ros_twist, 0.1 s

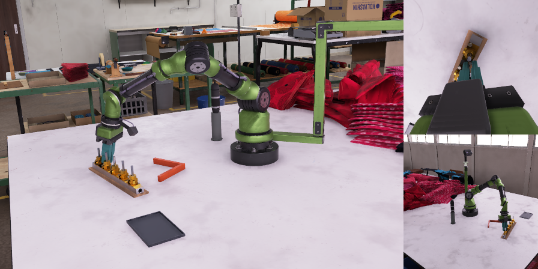R 261 -439 46, 2 -23 -97, -100 -7 0, 8. Camera 1451 399 540, -89 -36 -29, -37 93 -4

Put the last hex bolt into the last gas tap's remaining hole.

twist: {linear: {x: -0.001, y: -0.006, z: 0.002}, angular: {x: 0.00, y: 0.00, z: 0.00}}
gripper: {position: 0.000}
